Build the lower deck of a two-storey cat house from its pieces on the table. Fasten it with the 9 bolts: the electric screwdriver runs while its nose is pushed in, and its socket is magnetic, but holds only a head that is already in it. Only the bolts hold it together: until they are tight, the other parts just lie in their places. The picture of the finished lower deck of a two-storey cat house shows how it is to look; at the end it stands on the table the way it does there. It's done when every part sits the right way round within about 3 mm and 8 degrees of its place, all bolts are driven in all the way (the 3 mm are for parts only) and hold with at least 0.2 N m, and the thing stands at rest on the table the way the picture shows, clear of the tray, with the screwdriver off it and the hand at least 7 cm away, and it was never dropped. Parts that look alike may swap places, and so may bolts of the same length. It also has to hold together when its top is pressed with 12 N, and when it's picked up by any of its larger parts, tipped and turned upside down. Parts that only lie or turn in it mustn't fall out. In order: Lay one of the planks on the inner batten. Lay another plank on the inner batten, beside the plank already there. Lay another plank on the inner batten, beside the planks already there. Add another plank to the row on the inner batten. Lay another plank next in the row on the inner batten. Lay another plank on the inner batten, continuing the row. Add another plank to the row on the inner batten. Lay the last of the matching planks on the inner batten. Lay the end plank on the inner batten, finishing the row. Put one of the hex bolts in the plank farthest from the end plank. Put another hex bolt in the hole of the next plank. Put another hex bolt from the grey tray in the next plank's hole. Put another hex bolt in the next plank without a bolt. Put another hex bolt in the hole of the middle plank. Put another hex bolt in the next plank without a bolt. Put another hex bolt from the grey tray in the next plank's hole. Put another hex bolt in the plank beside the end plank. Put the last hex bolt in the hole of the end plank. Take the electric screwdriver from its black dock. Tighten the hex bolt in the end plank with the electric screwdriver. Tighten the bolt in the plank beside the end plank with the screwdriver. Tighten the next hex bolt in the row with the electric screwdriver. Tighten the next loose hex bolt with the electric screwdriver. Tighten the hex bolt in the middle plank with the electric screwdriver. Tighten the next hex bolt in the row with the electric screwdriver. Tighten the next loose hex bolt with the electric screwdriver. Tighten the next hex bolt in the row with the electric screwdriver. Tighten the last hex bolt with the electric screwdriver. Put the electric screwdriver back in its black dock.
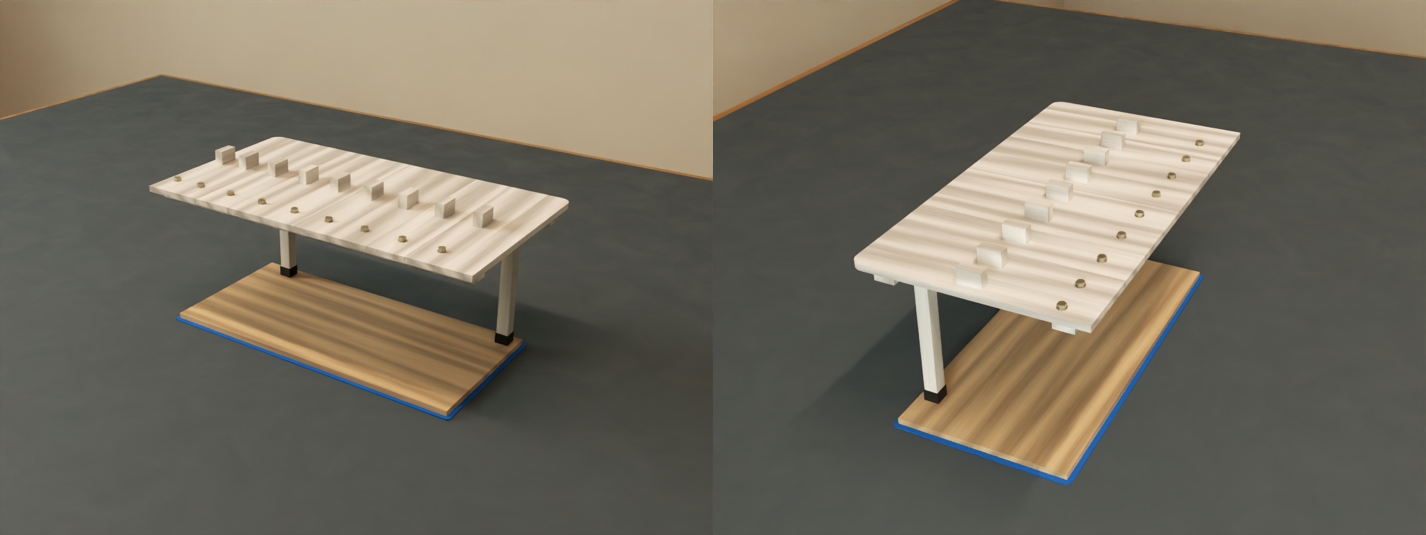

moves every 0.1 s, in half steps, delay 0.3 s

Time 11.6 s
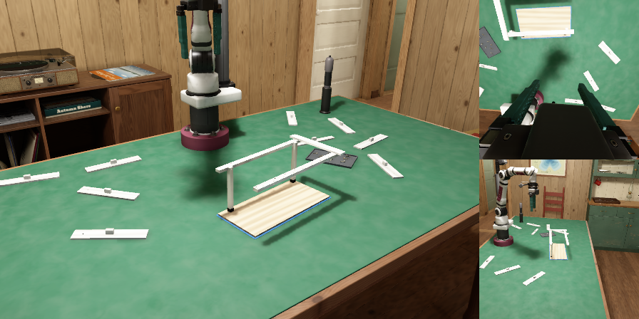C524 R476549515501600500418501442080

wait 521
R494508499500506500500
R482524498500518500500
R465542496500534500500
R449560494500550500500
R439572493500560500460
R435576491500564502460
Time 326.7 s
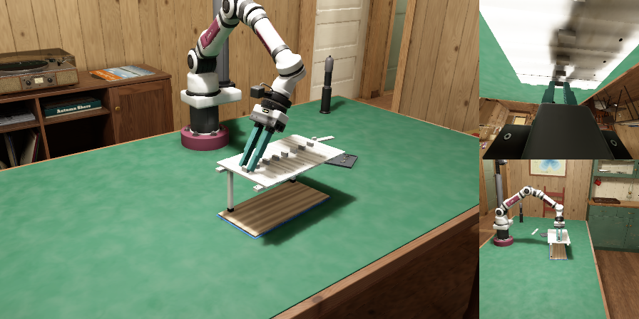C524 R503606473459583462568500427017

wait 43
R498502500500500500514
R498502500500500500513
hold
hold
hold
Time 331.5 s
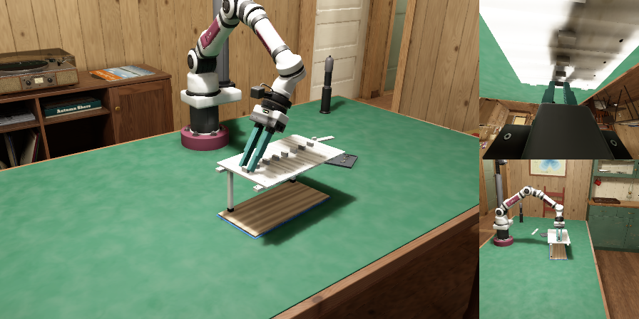C524 R503606473459583462568500427024

R502484502
R505466506500500498500
R518466532501500492500
R534482569502498486500
R547494593504498481500
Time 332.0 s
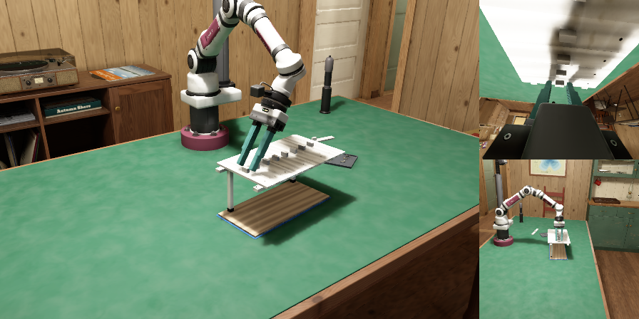C524 R504605473459583462568500427030

R550502603506498481494
R552504607508500481500
R552504607510500481500
R552506607510502483500
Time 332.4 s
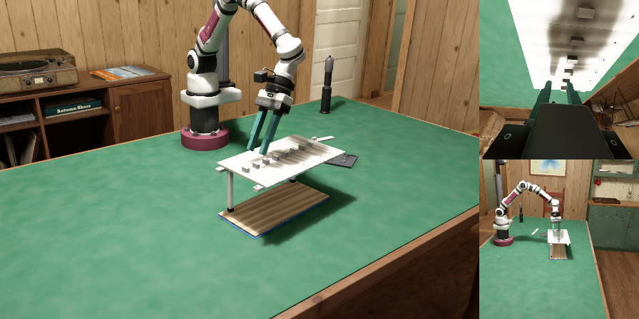C524 R511601488468587462569494428030

R550506605512502483500
R548506605512504483500
R550504605512504485500
R550504607513504487500
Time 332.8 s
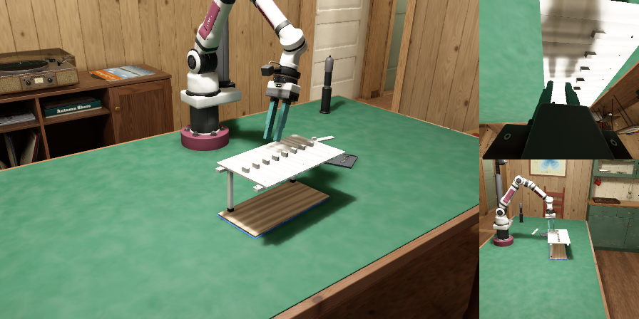C524 R521602509479592466568488427024

R548504607515504486500
R548506607515506486500
R550506605515506488500
R550510605515506490500
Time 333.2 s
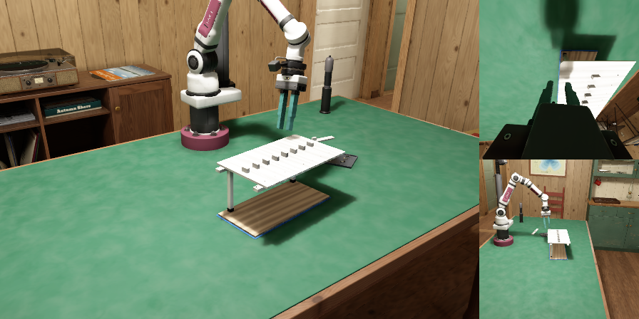C524 R532602531488595473564487425024

R548514607515506490500
R548522607513508491500
R546530604513508492500
R543540600513508494500
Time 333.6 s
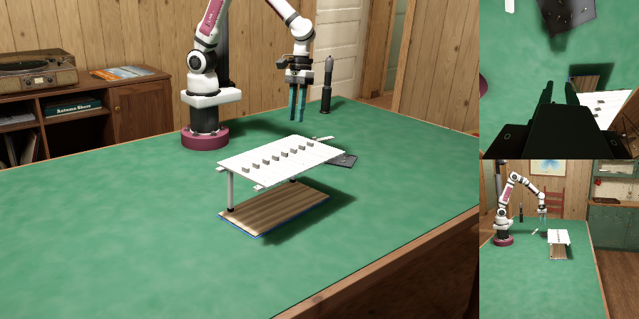C524 R542604552494598481560488421024

R543546600513508494500
R543552596513508494500
R542558592513508494500
R540560590512508497500
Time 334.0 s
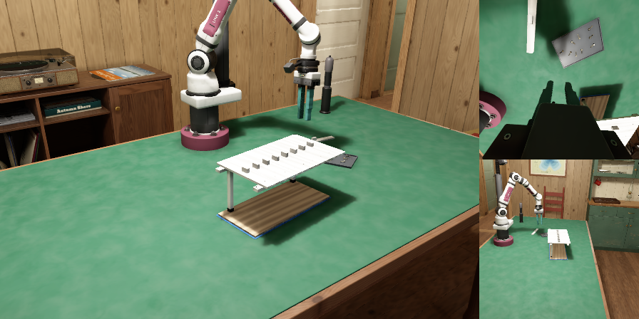C524 R551611573497599488555492417024

R538560588512508497500
R535558579510508497500
R527554565508506497500
R519546542506504497500
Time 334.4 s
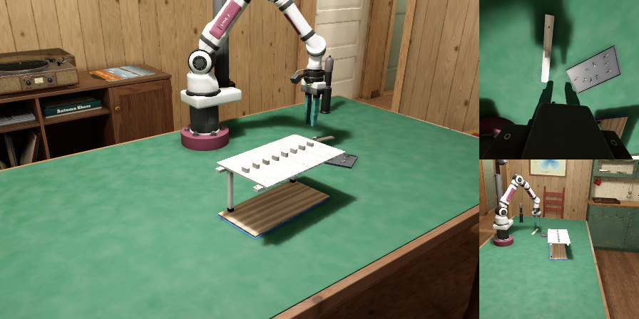C524 R560624594499600496549497413024

R510540519
R505526506
R500510500
R498502500502500500500
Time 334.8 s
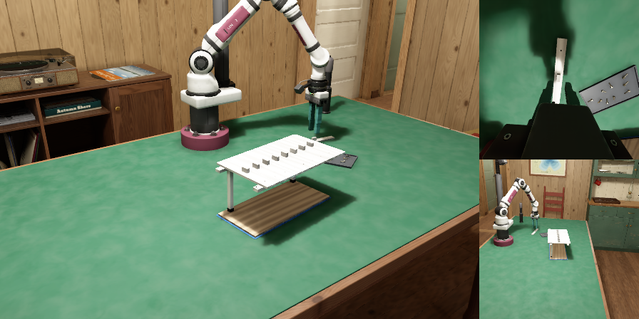C524 R564633603499600499546499411024

R500500500
hold
hold
hold
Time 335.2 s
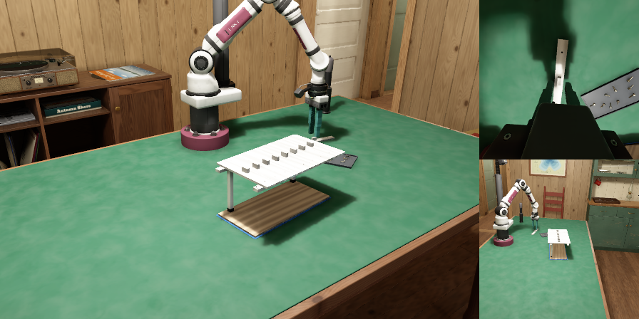C524 R564635603500600500546500411024

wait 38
R500510500
R500520502
R502524502
R502522502
hold
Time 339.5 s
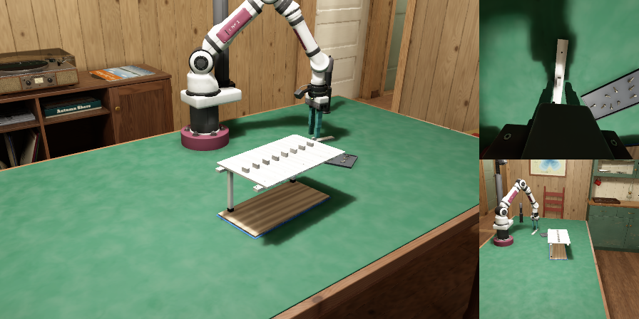C524 R565637603500600500546500411024

R500504500
hold
R500500500500500500476
hold
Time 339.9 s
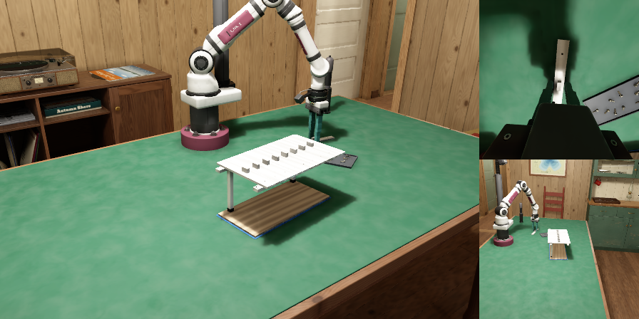C524 R565640604500600500546500411024

hold
hold
hold
hold
hold
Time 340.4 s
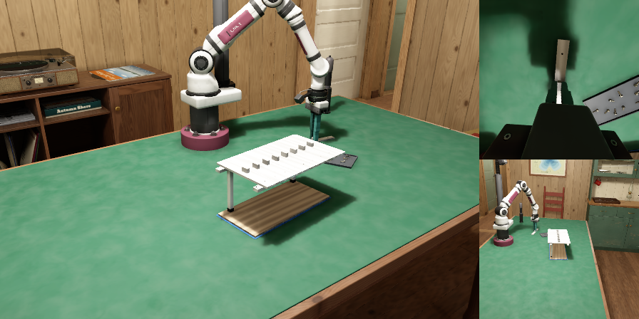C524 R565640604500600500546500411007

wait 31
R500496500
R500480498
R495462491500502500500
R482452464500510500500
R469454435500518500500
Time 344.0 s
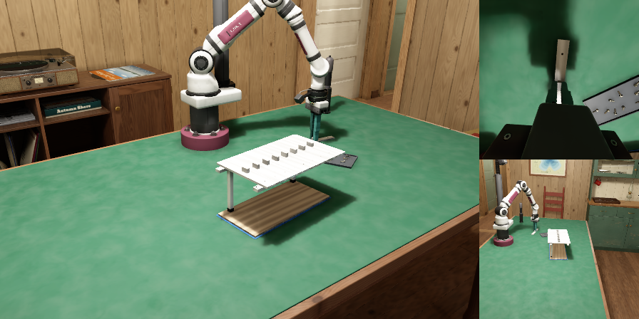C524 R565639604500600500546500411007

R461454420500520500500
R458454414498522502500
R456454410498522502500
R456454410498524502500
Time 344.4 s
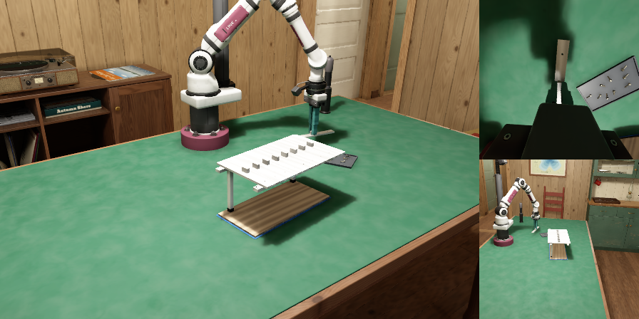C524 R562631597501600501540500409007

R456454410498524502500
R456454408498524502500
R456456408498522502500
R456456410498522504500
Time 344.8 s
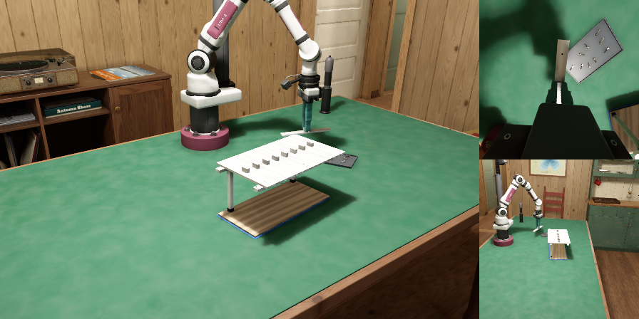C524 R553621579501600501526501403007

R454458411498524504500
R453458407498526502500
R456458408498526502500
R455458406498524502500
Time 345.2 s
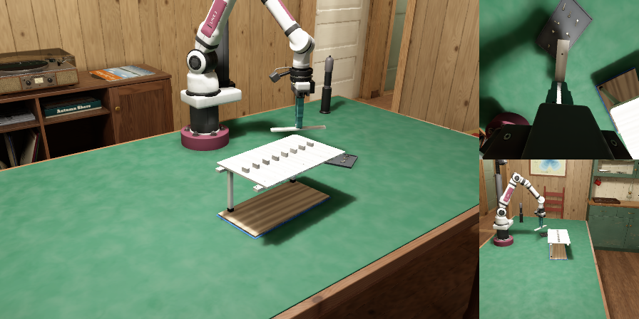C524 R544612561501600502510502400007

R455462406498524502500
R455464406498526502500
R453466405498526502500
R453470403498526502500
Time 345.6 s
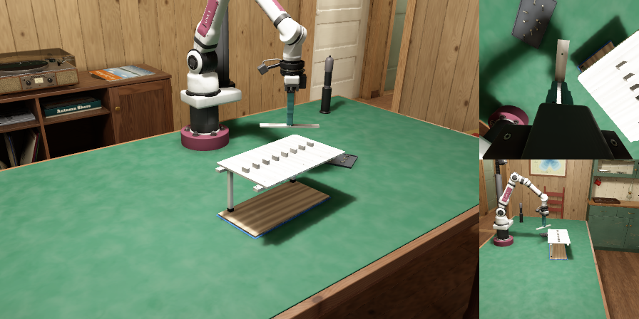C524 R534603542501600502492502400007

R453476403498526502500
R455480402498528502500
R453486401496528500500
R453494401496528500500
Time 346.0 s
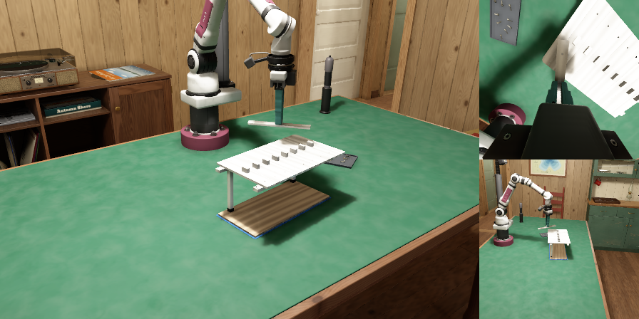C524 R525596523501600502474503404007

R453502401498528502500
R451508401498530502500
R451514403498530500500
R453520405498528500500
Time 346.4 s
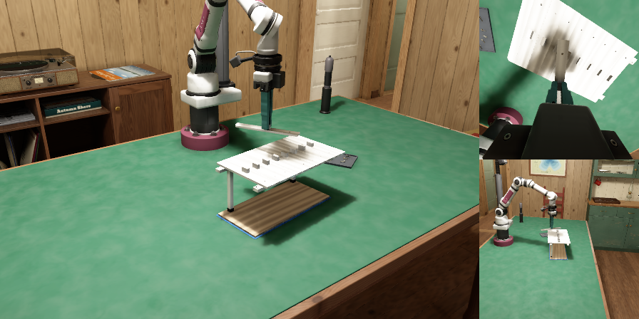C524 R515592503501600502456502410007

R456528408498526500500
R458532414496526500500
R466534431496522500500
R476534448498514502500
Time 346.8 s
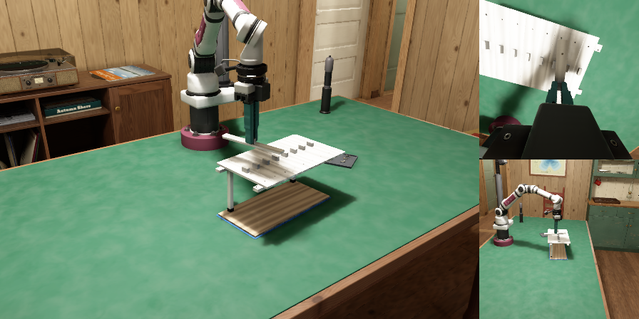C524 R505595483501600503438503421007

R487534471498508500500
R495530489
R500518498498500500500
hold
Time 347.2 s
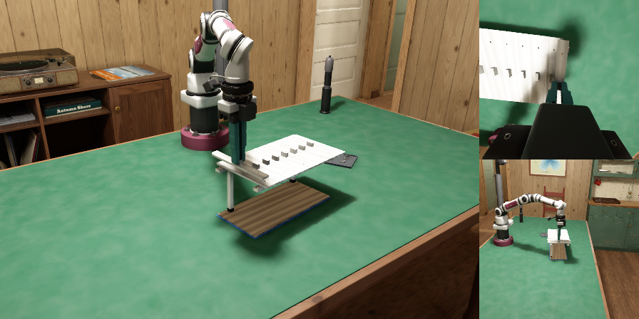C524 R498602469501600502427502432007

hold
hold
hold
hold
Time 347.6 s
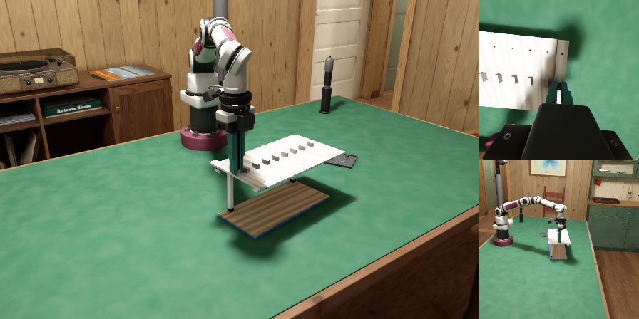C524 R498605468501600501427501432007

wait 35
R500500500498500496500
R500502500
hold
R502504500
R502504500
R502504500
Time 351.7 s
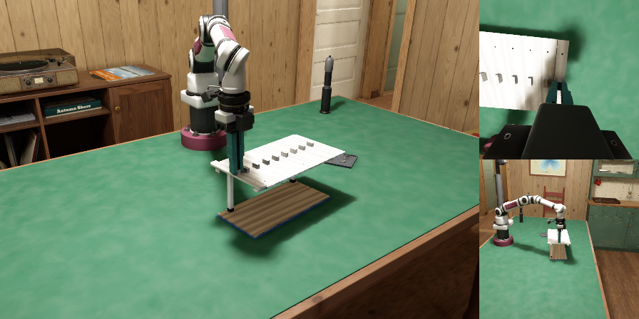C524 R498606468502600500427502432007

R500504502
R500504502
R500506500
R500506500500500500500
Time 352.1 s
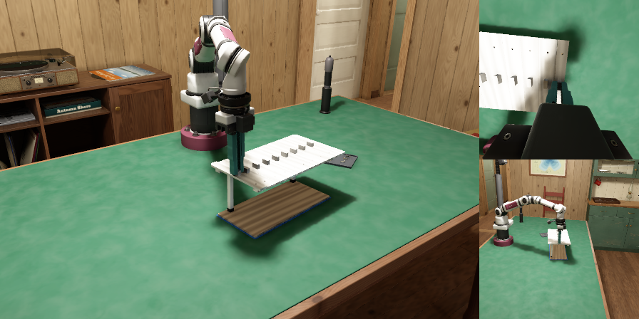C524 R498606468502600500427502432007

hold
hold
hold
hold
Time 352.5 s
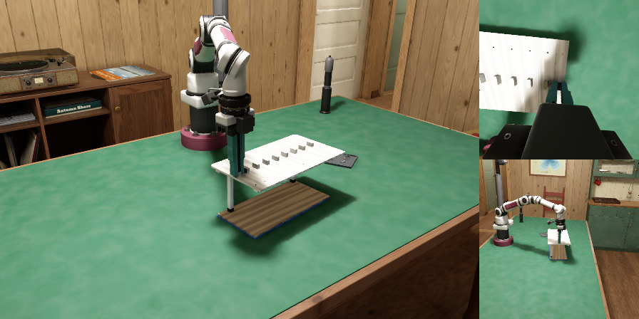C524 R498607468502600500427502432007

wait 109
R500504500500500500515
R500504500500500500513
hold
hold
hold
hold
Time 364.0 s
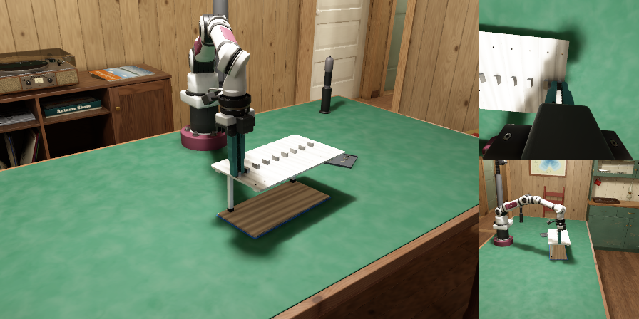C524 R498607468502600500427502432016

R500490500
R500472500
R509462513500494500500
R528472539500480500500
R545486563500468500500
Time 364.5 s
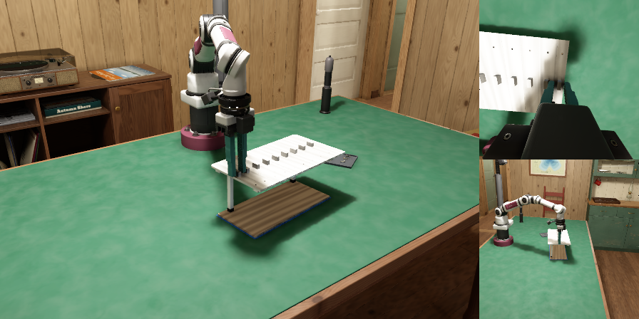C524 R498606468502600500427502432020

R555492578500460502500
R560496586500456502493
R562500590500456500500
R564502589502456500500
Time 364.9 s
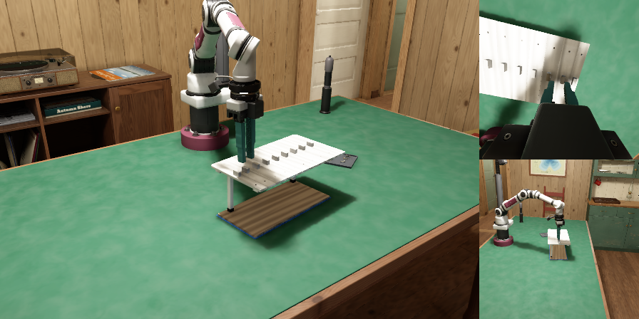C524 R506601479502600499441501419020

R564500589502456500500
R564500589502456502500
R564500589502456502500
R564500587502456500500
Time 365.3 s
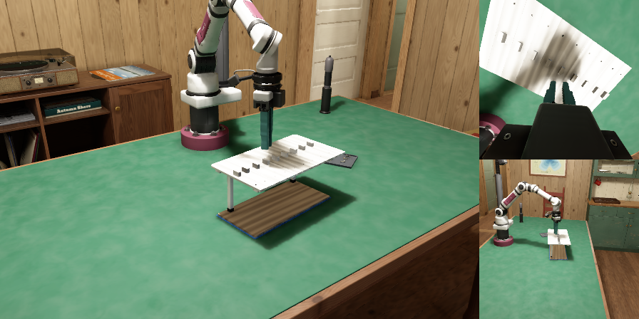C524 R519601498502600499470500405013

R562502588502456500500
R562506588502456500500
R562514588502458500500
R562522586502458500500
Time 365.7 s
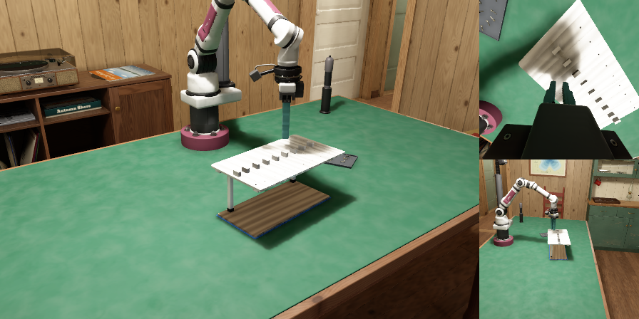C524 R531601513501600499496499400013

R562532584502460500500
R559542582502460500500
R557552578502462500500
R554560572502464500500
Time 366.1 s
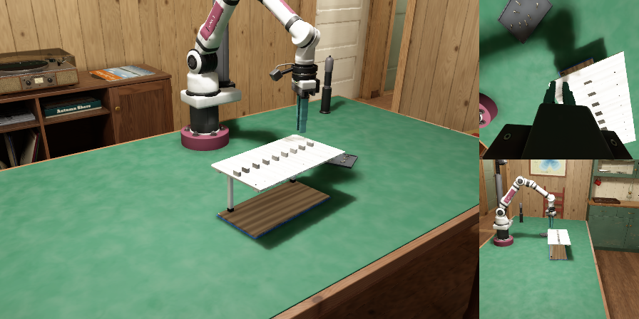C524 R545605533500600499530499405013

R552566571502466500500
R548570567502470498500
R547572565502470498500
R543568560502472498500
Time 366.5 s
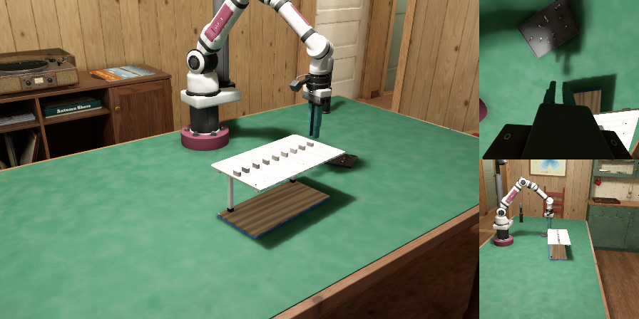C524 R556617548499600499553500415013

R536562550502476498500
R526554535500484498500
R514544519
R507530505
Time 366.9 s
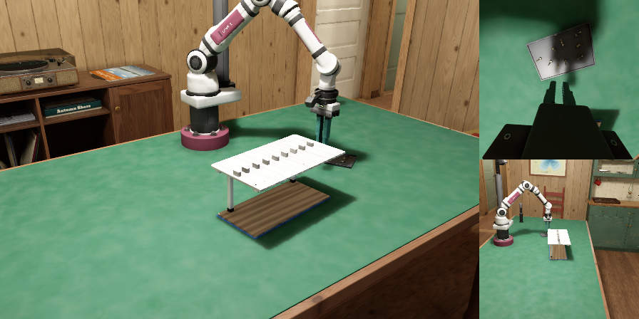C524 R565631560499600500569500427013

R502516500
hold
hold
hold
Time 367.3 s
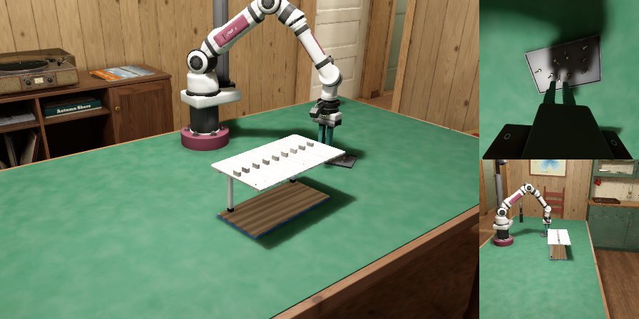C524 R567638563500600499571500430013

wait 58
R500502500
R498506498
R498508498
R500508500
R500506502
